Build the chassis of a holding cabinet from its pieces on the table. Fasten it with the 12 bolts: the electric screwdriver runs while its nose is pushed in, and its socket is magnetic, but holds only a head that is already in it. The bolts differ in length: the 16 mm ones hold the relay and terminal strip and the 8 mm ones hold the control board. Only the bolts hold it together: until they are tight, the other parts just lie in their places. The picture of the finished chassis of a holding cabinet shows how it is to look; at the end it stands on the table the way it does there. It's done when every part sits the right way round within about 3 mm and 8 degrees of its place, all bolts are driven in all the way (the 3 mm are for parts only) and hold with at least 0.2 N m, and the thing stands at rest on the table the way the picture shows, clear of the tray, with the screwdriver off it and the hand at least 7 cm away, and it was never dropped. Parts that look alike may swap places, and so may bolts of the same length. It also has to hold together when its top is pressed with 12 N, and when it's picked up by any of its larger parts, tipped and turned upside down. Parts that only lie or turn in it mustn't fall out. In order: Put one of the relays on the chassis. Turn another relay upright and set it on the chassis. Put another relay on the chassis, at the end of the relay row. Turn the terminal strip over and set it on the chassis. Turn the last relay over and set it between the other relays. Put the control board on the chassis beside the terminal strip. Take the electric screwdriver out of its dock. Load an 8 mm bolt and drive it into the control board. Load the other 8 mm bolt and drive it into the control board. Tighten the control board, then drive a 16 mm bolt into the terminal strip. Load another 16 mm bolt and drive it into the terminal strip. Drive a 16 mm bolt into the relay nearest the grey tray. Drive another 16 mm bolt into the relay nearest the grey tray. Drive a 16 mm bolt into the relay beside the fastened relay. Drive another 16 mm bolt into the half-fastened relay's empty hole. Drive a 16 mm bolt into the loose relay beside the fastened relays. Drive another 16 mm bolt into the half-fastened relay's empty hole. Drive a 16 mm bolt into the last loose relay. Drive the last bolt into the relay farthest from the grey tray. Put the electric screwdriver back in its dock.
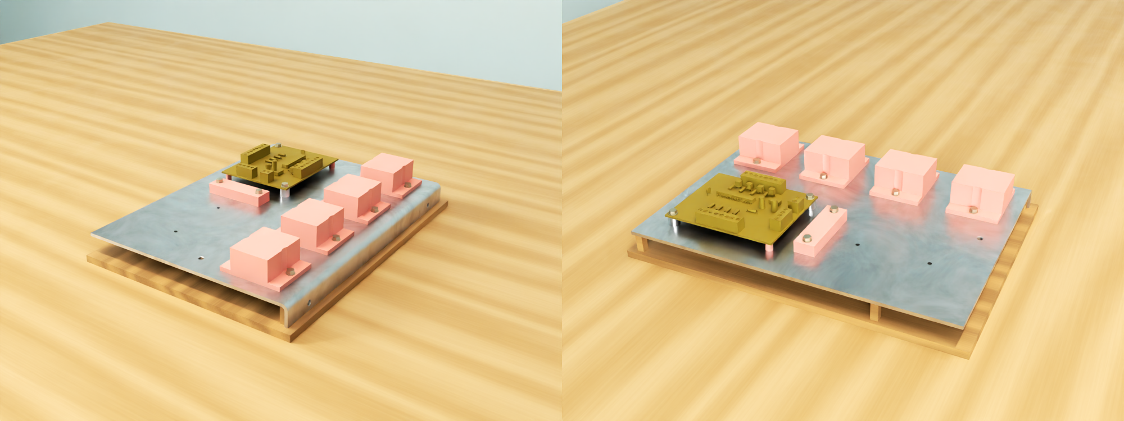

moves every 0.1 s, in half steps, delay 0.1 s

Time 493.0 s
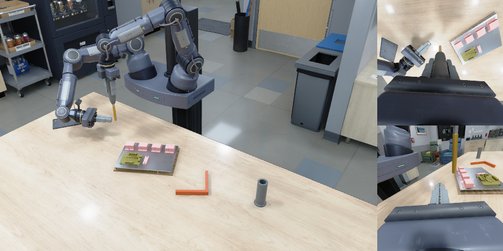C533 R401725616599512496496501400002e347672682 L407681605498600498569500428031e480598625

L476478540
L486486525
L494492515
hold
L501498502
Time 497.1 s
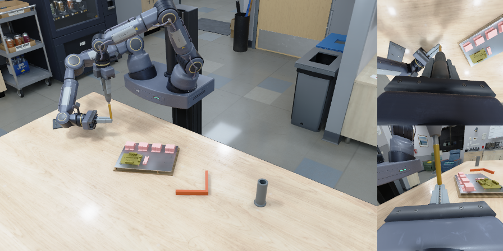C533 R402725616600500496496500400002e348680682 L401685614498600499567501426031e475599626

hold
hold
R502500500500500500515
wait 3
L501496502
hold
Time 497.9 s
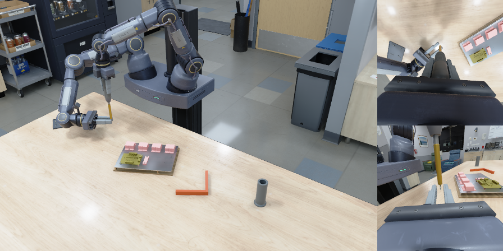C533 R402726616600500496496500400017e348680682 L401685614498600499568501426031e475599626

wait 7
R500498502 L502496500
R495498503 L502494500
R488498506498500501500 L502492500
R475502511492498508500 L502486500
R461506516484496517503 L504478501
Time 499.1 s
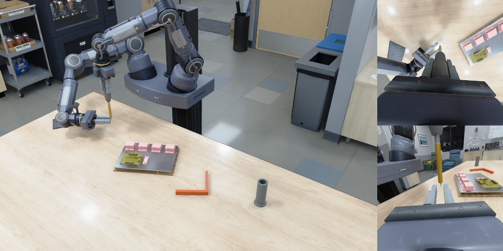C533 R400726617600501496496498400017e347680682 L401685614498600499568501426031e475599626

R449506523473494527500e487476520 L511478496e512498493
R439506531463492535497 L520484486
R433510540455488545500 L533496471
R430514545449482550492 L546508459
R426512544449476552500 L557520448
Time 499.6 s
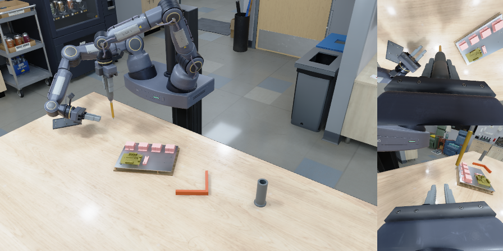C533 R383729625595531498509467406020e343670689 L406682609498600499568501426031e479598625

R426512544451472552500 L563530441
R424510546452468555500 L567536440
R422510545457464554500 L568534446
R418508545461456554500e499446539 L556528453
R418508543463450555500 L539524464
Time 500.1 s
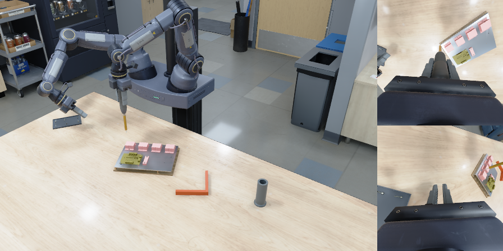C533 R361732637569573500557446438012e340651701 L423691594497600499568501426031e489598622

R416504542469448554503 L524518477
R418500543476448552500 L513510489
R420500543480446551500 L505504497
R425504540485448548500 L502500500
R435512532490454543494
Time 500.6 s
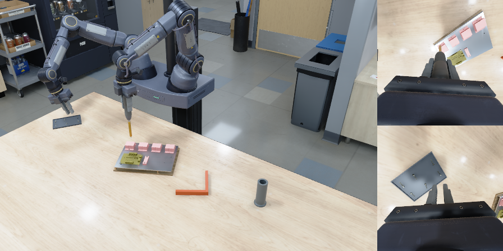C533 R338733648525597502596475490015e342637711 L427695589498600499567501426031e491599619

R449518525494462536500
R463522518496472526500e501500506
R476522515498482516500
R489520510500492508500
R497514505
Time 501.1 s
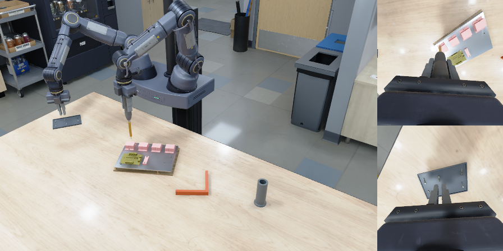C533 R327739653500600501598499518007e344633714 L427695589498600499568500426031e491599619

R501508504
hold
hold
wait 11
L502498500
R501502502 L502504499
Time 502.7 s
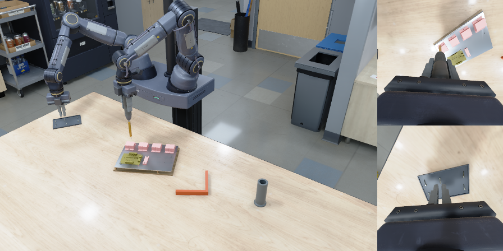C533 R327740653500600501598500518007e343634713 L427695589498600499568501426031e491599619

R501508502498498500500 L503512495
R503518503 L505520497
R503524503500498500500 L504524499
R504526501 L502520500
R502524499500498502500 L502514500
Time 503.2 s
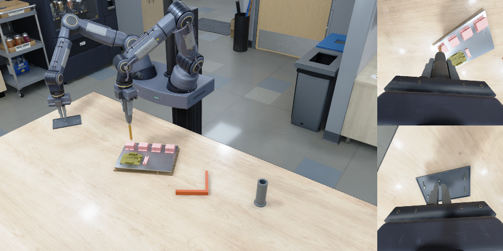C533 R327744654500600501598500519007e342636713 L427700588498600499568501426031e489600618

R502520500 L502510500
R500514500 L502506500
R500510500 L502502500
R502506500
L500498500
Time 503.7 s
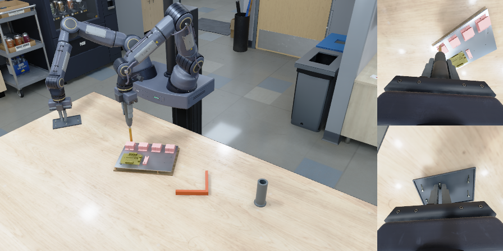C533 R327749653499600501598501520007e341639711 L427703588498600499568501426031e488601617

hold
hold
L501498502
hold
hold
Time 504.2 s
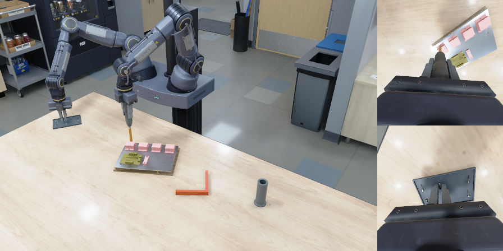C533 R327749653499600501598501520007e341639711 L427703588498600499568501426031e488602616

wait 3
R502504500 L500500500
L500504498
L500506500
R502504500500500500492 L502504500
L502508500
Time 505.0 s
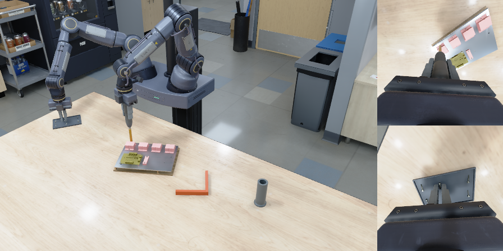C533 R327749653499600501598500520007e341639711 L427704588498600499568500426031e487602616

L502510500
hold
L501506502
hold
hold
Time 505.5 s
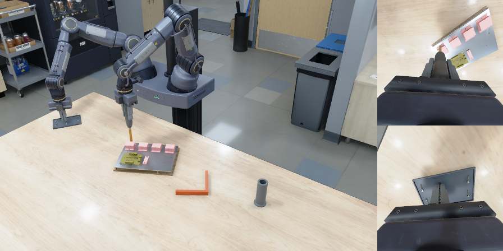C533 R327749653500600500598500520002e341639711 L427705588498600499568500426031e487602616

hold
hold
hold
hold
hold
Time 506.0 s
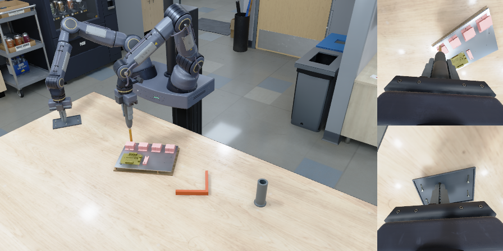C533 R327749653500600500598500520002e341639711 L427705588498600499568500426031e487602616

hold
hold
R500502502
R501496502 L501506502
R501490502500502500500 L503506503
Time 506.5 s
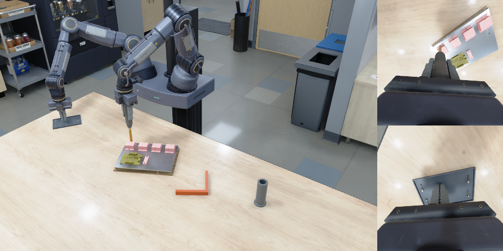C533 R327749653500600501598500520002e341639711 L427705588498600499568500426031e487602616

R509476496501504496500 L503506503
R518466492500510492500 L503506503
R533464483502520484500 L503506503
R549468476504532474500
R567474468508544465500e493520488
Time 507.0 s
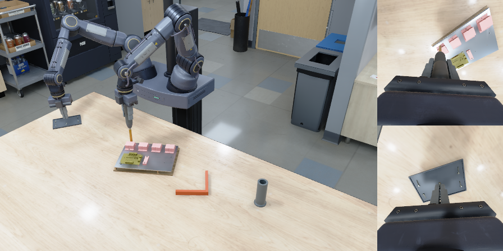C533 R332742651509600501599491508002e342637712 L427705588498600498568500426031e487602616

R582480464512552456500
R588482459517556453500 L501508502
R597480453522558450500
R600480451529558447500
R599482453533556446500
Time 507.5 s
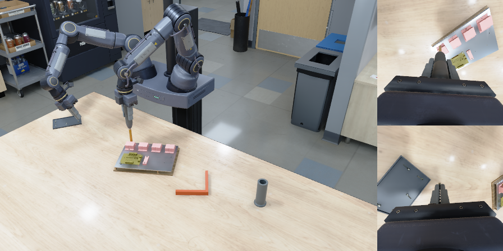C533 R355737640550587501578456456002e341644705 L427706588498600498568500426031e486602616

R599482453539552446500e498558463 L501508502
R594480456543544448500
R592478456547540449500
R590476457549534450500 L503504503
R588476457551530448500 L503506503
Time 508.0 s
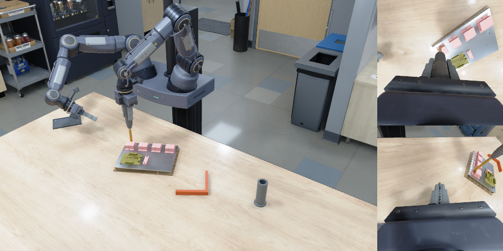C533 R381732627585552500525459412002e342657694 L427706588498600498568500426031e486602616

R579478459550524452500
R565480466544518459500e513554470
R552482471536514467500 L504508501e500506492
R536486480526510477500
R522492487515506487500 L501506502
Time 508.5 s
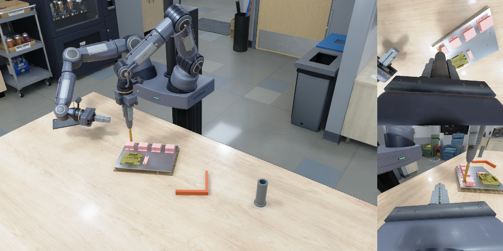C533 R400726617599517497498495400002e346671684 L427706588498600498568500426031e487603616

R512498494508502494500 L501508502
hold
hold
hold
hold
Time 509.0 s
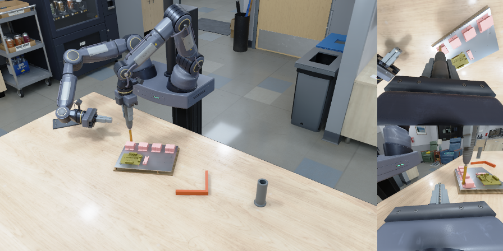C533 R402726616599513496496500400002e347673683 L427706588498600498568500426031e487602615

hold
L503508503
hold
hold
hold
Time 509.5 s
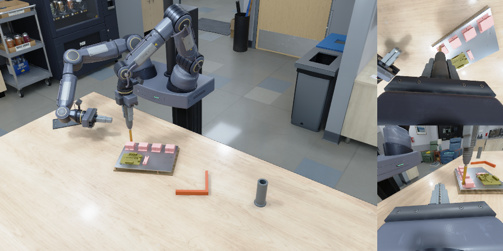C533 R401726616599513496496500400002e347673683 L427707588498600498568500426031e487602615

hold
hold
hold
L503504503500498500500
L504498501500494500500
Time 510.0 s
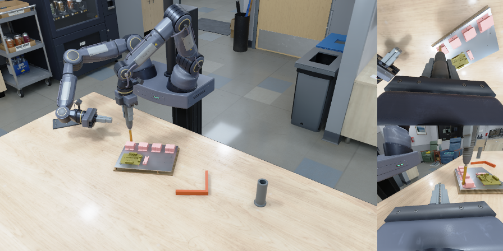C533 R401726616599513496496500400002e347673683 L427707588498600498568500426031e487602615

L504496501500494500500
L504496501500494500500
L501496502
L501492502500498500500
L500490502
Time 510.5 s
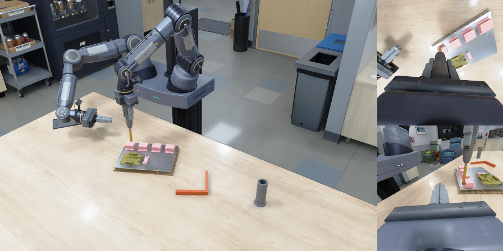C533 R401726616599513496496500400002e347673683 L427706588497600498571501430031e487602616

L500486502
L500488502
hold
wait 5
L501496502
L501492502
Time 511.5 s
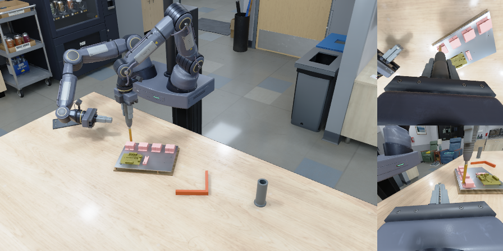C533 R401726616599513496496500400002e347673683 L427704588497600498571501430031e487601616

L501484502
L500478502
L497474505
L494472509
L486468517
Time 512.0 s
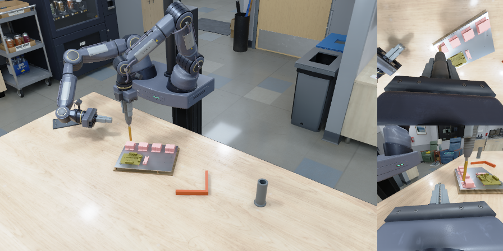C533 R401726616599513496496500400002e347673683 L427700588497600499571501430031e489600618

L477466528
L464462539500502500500
L456458549500504500500
L450456554500504500500
L445454559
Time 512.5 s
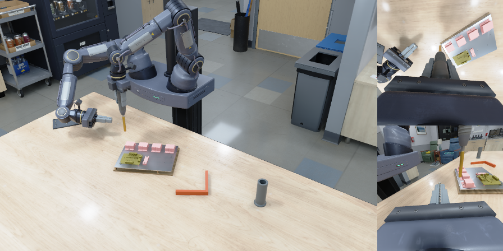C533 R401726616599513496496500400002e347673683 L419691597498600499570501429031e486598622

L447458560500502500500
L447458560500504500500
L455460551
L467468535
L478476524500502502500
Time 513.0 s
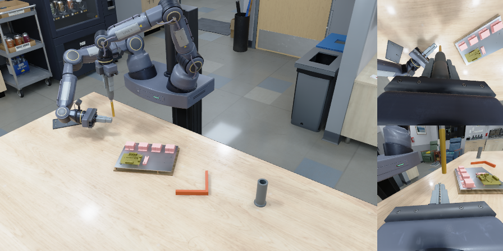C533 R401726616599513496496500400002e347673683 L404680612498600498568500427031e479597626

L489486514
L497492505
hold
L502496500
hold
hold
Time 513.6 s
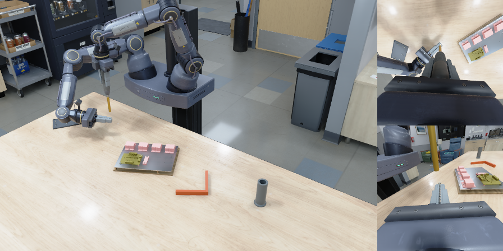C533 R401726616599513496496500400002e347673683 L400676615497600498568501426031e477597628

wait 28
L502504500
L502514500
L502524499
L503526497
L504524499
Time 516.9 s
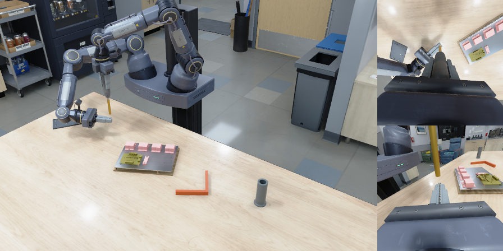C533 R401726616599513496496500400002e347673683 L400681615497600498568501426031e476597627

L504516501
R501498502 L504510501
L504508499
L502506499
L500508498500500500500
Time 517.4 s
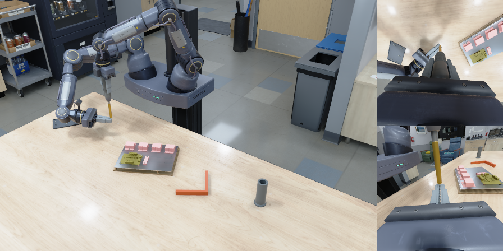C533 R401726616599513496496500400002e347673683 L401685614497600499568501426031e475598626

L500510500
L502510500
L502510500
hold
R502494500499500496500
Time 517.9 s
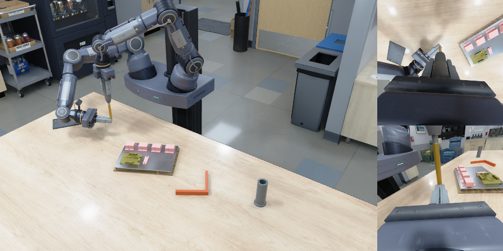C533 R401726616599514496496500400001e347673683 L401687614497600499568501426031e474599625

R504494501498500491500
R503494503499500487500
R503494503499500485500
R504494501499500487500
R504494501499498487500
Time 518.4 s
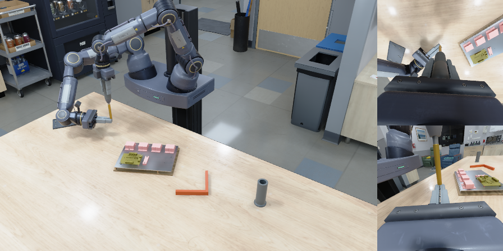C533 R402726616600505495495500400002e347677683 L401687614498600499568501426031e474599625

hold
R501496502499500494500
R501496502 L502502500
L504498501
L504494501
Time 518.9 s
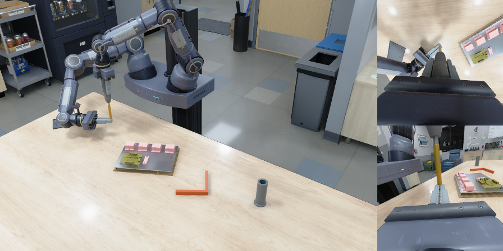C533 R402726616600500495495500400002e347680683 L400686614497600499568501426031e474599625

hold
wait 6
R502498500500500500515
hold
hold
hold
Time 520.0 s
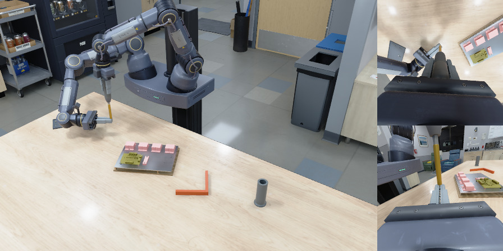C533 R402726616600500495495500400002e347680682 L401686614497600499568501426031e475599626

hold
hold
hold
hold
hold
hold
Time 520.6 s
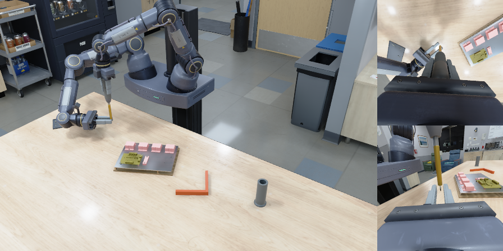C533 R402726616600500496496500400017e347680682 L401686614497600499568501426031e475599626

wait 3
R501498502
R498498501 L502496500
R489498502501500502500 L502494500
R478502505506500508500 L504488501
R468506513513502515503 L504480501
R455508524522504528500e482450523 L506476499
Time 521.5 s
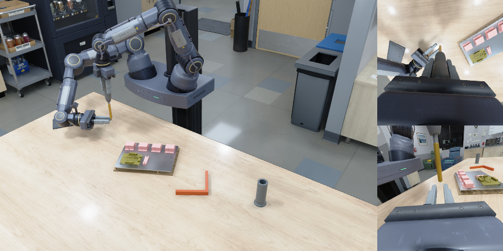C533 R398726617600504495495503400017e347679683 L401685614497600499568501426031e475598626

R443510534532508540497 L509478496e509500496
R439510543538512550500 L520486484
R435512549544516559495 L534494469
R432518554547522564505e510378527 L550504454
R428516555546528566490 L561508442
